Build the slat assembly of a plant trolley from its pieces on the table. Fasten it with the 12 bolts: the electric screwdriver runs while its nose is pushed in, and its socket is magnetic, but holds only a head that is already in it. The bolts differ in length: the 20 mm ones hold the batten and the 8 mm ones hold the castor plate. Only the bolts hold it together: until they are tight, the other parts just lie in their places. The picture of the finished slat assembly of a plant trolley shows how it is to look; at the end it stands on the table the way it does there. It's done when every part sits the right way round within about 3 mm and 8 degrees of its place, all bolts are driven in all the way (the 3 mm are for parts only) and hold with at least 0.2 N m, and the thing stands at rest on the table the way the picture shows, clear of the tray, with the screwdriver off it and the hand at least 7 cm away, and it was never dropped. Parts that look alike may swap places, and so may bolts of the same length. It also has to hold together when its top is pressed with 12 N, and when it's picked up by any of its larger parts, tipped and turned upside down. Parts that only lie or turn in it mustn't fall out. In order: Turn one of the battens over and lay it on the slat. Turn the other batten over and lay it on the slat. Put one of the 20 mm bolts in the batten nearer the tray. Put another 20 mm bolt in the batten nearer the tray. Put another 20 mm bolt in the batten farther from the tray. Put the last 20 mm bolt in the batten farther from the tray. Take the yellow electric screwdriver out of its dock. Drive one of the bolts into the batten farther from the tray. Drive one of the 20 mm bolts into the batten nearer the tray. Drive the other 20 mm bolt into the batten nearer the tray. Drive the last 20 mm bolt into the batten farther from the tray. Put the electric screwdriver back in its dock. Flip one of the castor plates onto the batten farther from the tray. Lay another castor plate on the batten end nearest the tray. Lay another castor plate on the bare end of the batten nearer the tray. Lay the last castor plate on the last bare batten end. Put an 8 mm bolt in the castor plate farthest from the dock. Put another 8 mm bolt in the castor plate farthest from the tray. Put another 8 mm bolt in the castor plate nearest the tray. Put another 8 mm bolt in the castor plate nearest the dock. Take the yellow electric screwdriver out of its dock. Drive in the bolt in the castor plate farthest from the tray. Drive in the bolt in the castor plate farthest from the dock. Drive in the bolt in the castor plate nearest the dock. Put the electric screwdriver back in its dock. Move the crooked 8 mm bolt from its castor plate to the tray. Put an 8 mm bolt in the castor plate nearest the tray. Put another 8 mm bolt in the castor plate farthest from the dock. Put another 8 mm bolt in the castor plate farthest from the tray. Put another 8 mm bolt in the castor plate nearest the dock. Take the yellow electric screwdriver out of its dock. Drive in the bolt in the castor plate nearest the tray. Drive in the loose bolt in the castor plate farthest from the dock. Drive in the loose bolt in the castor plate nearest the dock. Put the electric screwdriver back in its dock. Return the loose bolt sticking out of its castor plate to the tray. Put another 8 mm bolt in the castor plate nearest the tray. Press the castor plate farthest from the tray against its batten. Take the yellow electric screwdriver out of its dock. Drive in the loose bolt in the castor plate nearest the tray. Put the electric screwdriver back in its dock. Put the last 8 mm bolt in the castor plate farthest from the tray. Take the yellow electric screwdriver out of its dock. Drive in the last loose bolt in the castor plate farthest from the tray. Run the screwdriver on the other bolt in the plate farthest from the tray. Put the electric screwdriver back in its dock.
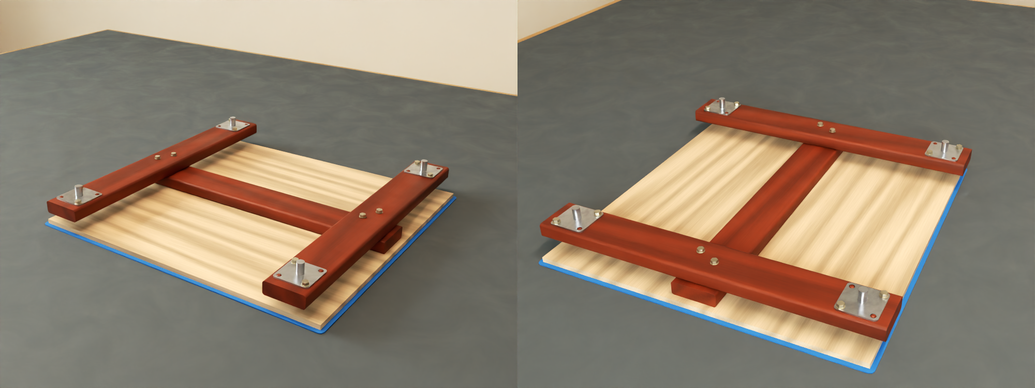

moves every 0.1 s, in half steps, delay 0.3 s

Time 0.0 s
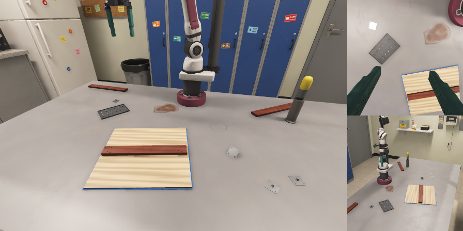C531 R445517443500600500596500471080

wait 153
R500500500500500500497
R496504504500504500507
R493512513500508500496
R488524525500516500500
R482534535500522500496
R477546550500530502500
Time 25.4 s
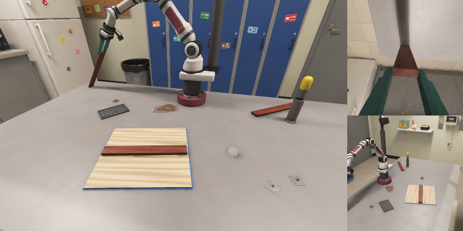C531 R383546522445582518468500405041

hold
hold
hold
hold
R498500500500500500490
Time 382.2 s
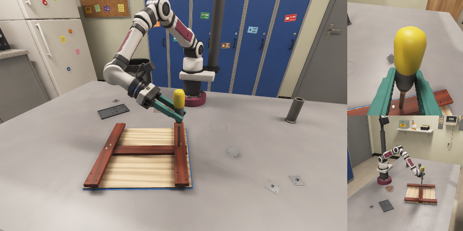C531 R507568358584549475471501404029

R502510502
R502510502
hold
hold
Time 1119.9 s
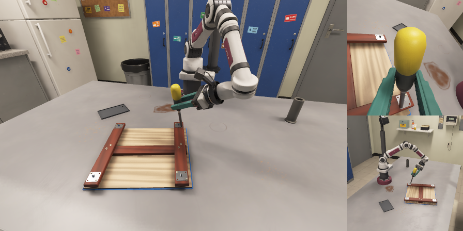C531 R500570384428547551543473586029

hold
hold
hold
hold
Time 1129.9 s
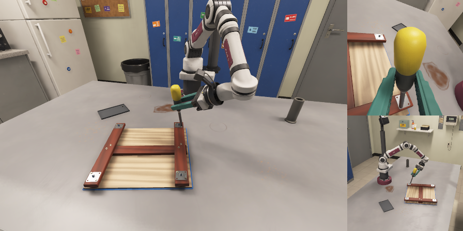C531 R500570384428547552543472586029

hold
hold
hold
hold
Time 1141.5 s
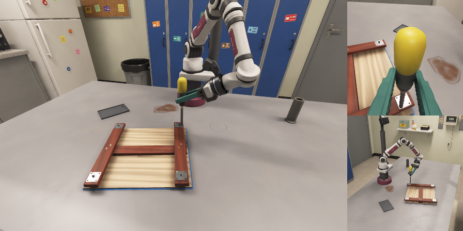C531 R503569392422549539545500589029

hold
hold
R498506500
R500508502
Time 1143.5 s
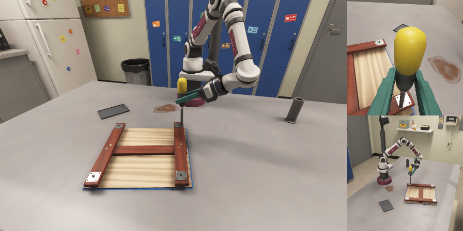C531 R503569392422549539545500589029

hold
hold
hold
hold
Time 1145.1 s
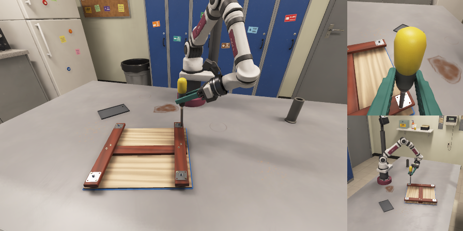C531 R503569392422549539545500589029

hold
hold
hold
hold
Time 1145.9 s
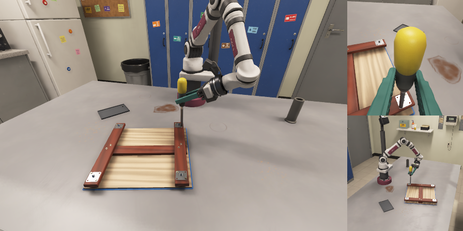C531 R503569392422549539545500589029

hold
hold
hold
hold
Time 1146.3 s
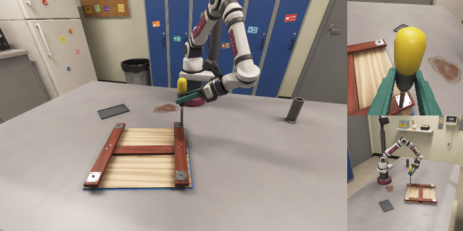C531 R503569392422549539545500589029

hold
hold
hold
hold
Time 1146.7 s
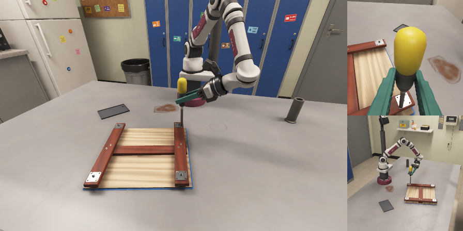C531 R503569392422549539545500589029

hold
hold
hold
hold
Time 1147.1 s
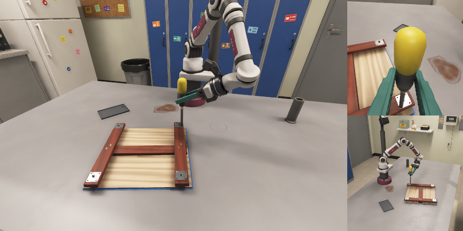C531 R503569392422549539545500589029

hold
hold
hold
hold
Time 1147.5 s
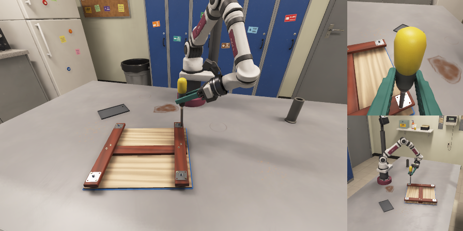C531 R503569392422549539545500589029

hold
hold
hold
hold
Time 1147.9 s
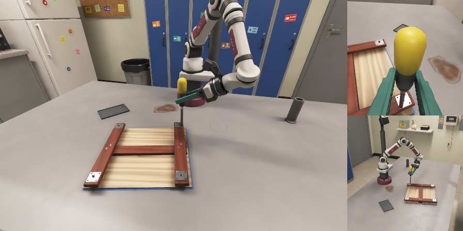C531 R503569392422549539545500589029

hold
hold
hold
hold
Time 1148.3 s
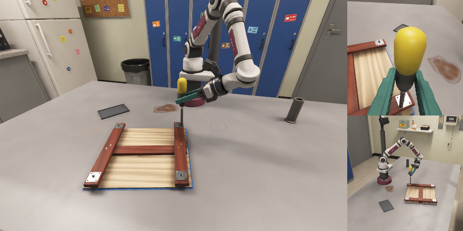C531 R503569392422549539545500589029

hold
hold
R500502500
R500504498
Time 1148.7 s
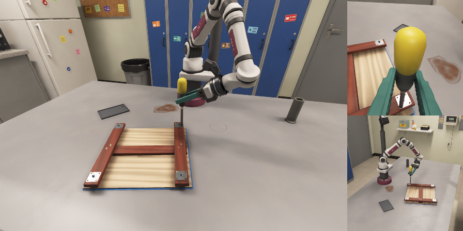C531 R503569392422549539545500589029

R500508498
R500508500
hold
R498504500
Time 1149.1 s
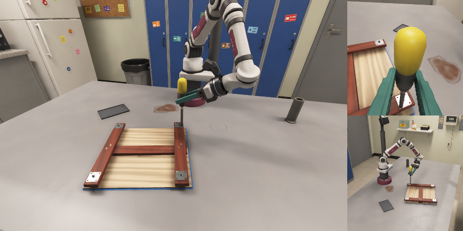C531 R503569392422549539545500589029

hold
R500504500
R500504500
hold
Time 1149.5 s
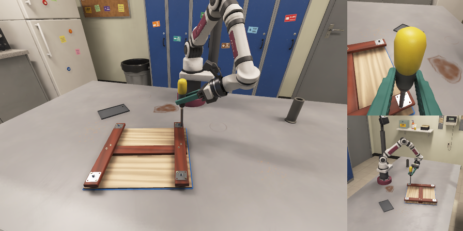C531 R503570392422549539545500589029

hold
hold
hold
hold
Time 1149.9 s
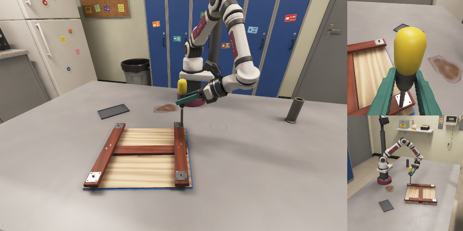C531 R503570392422549539545500589029

R498504500
hold
R500504500
R500504500
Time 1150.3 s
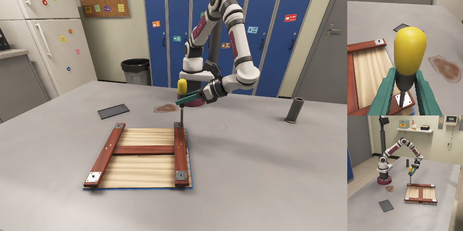C531 R503570392422549539545500589029

hold
hold
hold
hold
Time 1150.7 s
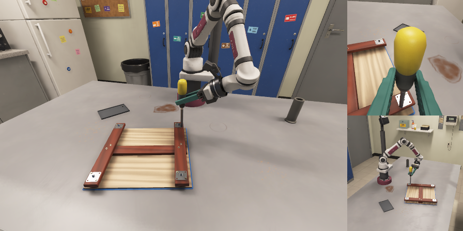C531 R503570392422549539545500589029

R500504500
hold
R500504500
R500506500
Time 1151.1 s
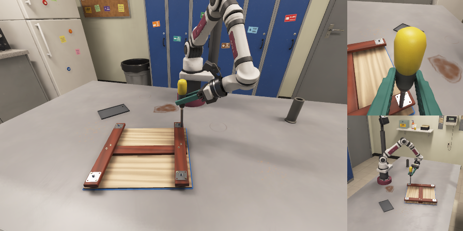C531 R503570392422549539545500589029

hold
hold
hold
hold
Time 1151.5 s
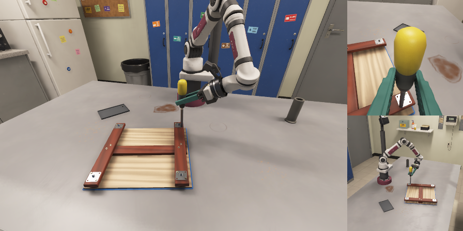C531 R504571392422549539545500589029

hold
hold
hold
hold
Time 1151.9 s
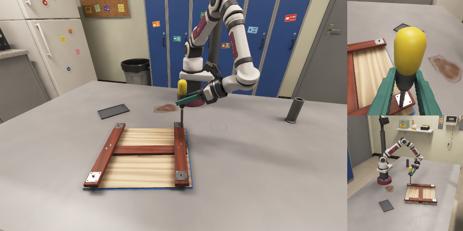C531 R504571392422549539545500589029

hold
hold
hold
hold
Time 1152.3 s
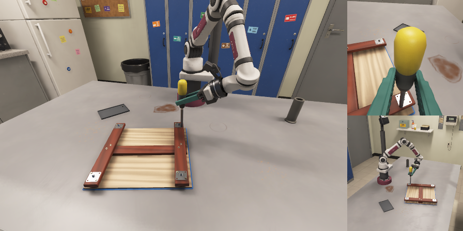C531 R504571392422549539545500589029

hold
hold
hold
hold
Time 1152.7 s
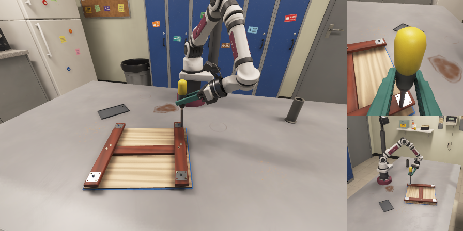C531 R504571392422549539545500589029

hold
R498502498
R498498500
R500494500
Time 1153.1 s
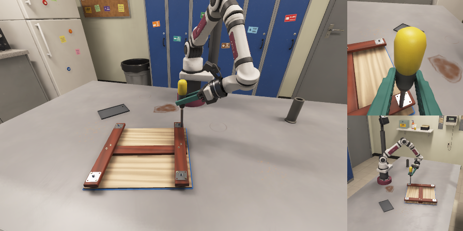C531 R504571392422549539545500589029

R500490500
R500484500
R498478502
R492478507
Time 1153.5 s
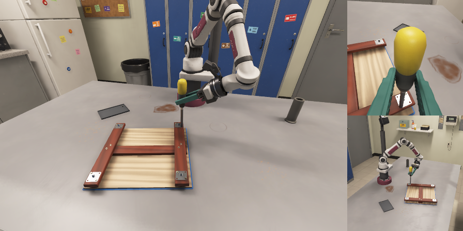C531 R503570392422549539545500589029

R485480511
R479488519
R476498526
R480508523
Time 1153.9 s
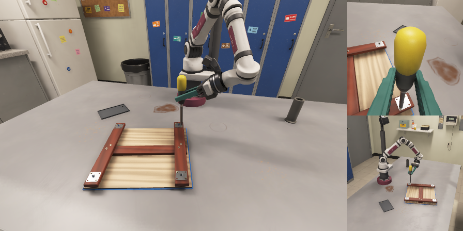C531 R502566393422549539545500589029

R487514517
R495518508
R496520502
R498514500
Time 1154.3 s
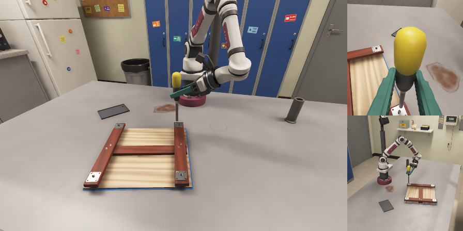C531 R498566397422549539545501589029

R500508500
R502508500
R502510500
R502510500
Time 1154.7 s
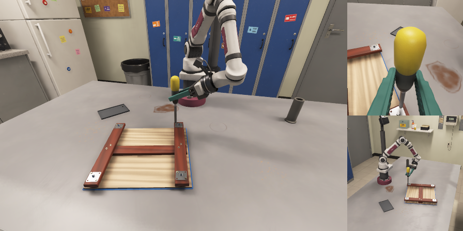C531 R497569399422549539545500589029

hold
R500508502
R500508500
hold
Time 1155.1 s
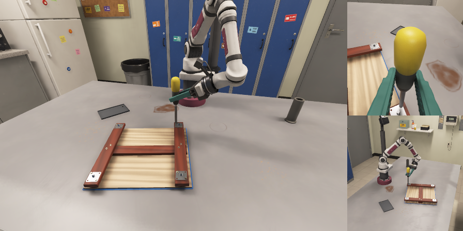C531 R497570398422549539545501589029

R502506500
hold
hold
hold
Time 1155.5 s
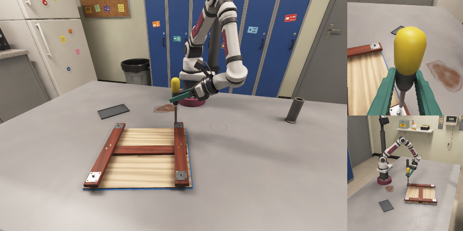C531 R497571398421549538544501590029

hold
hold
hold
hold
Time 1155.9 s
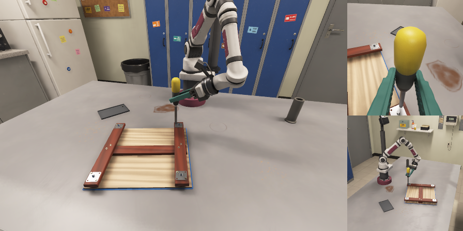C531 R498571398421548539545501589029

hold
hold
hold
hold
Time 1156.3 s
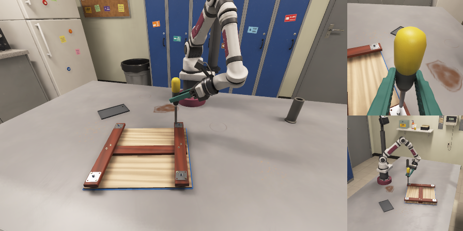C531 R498571398421548539545501589029

hold
hold
hold
hold
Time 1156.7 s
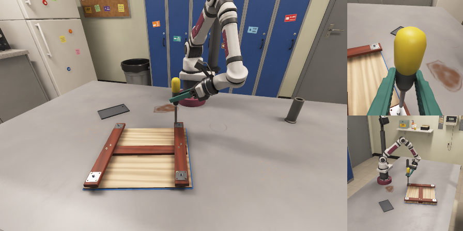C531 R498571398421548539545501589029

hold
hold
hold
hold
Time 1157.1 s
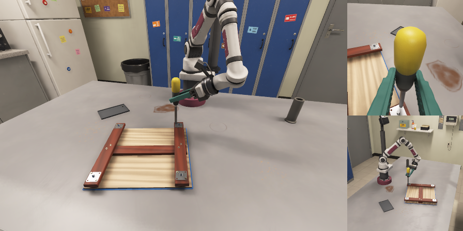C531 R498571398421548539545501589029

hold
hold
hold
hold
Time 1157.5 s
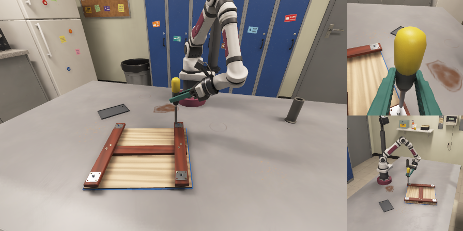C531 R498571398421548539545501589029

hold
hold
hold
hold
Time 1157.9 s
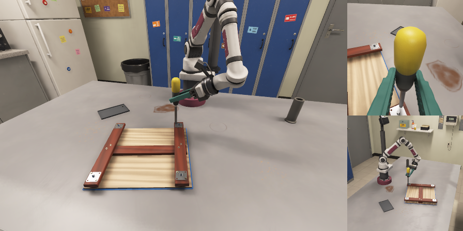C531 R498571398421548539545501589029

hold
hold
hold
hold
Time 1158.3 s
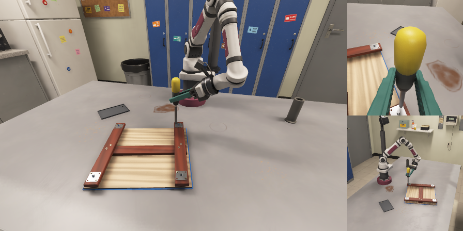C531 R498571398421548539545501589029

hold
hold
hold
hold
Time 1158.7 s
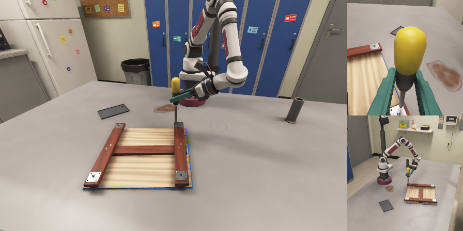C531 R498571398421548539545501589029

hold
hold
hold
hold
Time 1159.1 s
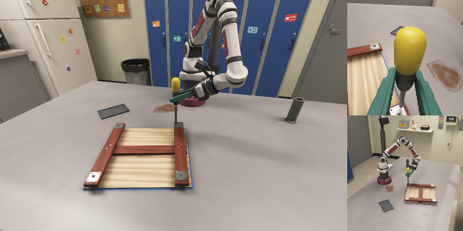C531 R498571398421548539545501589029

hold
hold
hold
hold
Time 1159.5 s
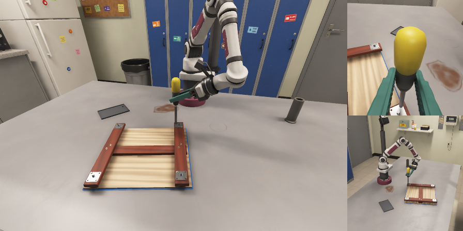C531 R498571398421548539545501589029

hold
hold
hold
hold
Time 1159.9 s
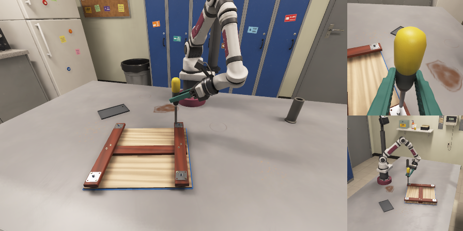C531 R498571398421548539545501589029

hold
hold
hold
hold
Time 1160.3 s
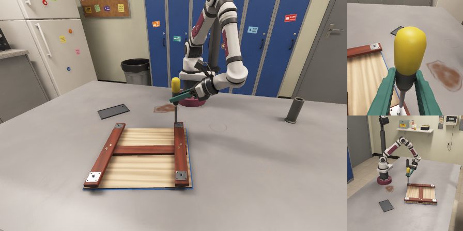C531 R498571398421548539545501589029

hold
R500504498
R500502498
R500500498
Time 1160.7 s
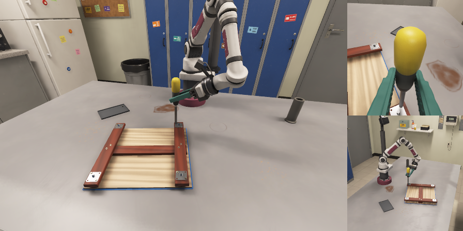C531 R498571398421548539545501589029

R502498500
R502492500
R504484500
R510478499496504496500
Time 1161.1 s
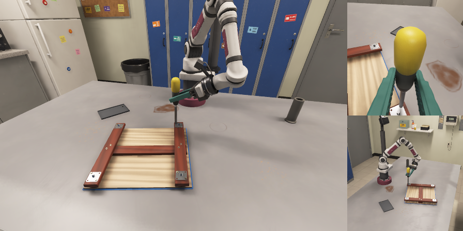C531 R497570398422548539545500589029

R516476497490508497500
R526476494484512497500
R537476489478518494500
R553476488471524490500
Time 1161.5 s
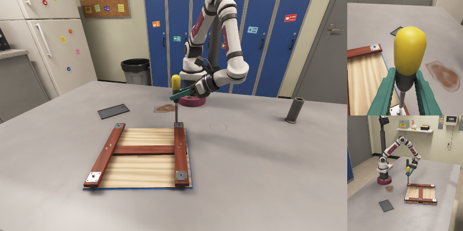C531 R498567398423550539546501589029

R567480485467530486500
R577484487465534484500
R583484488465538482500
R588484490468540478500
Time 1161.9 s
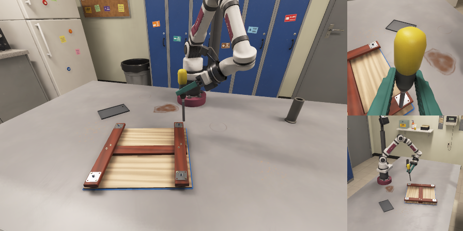C531 R508562396432562539559515579029

R594484490470542476500
R599484489474544476500
R604482493480544475500
R608482495486544475500
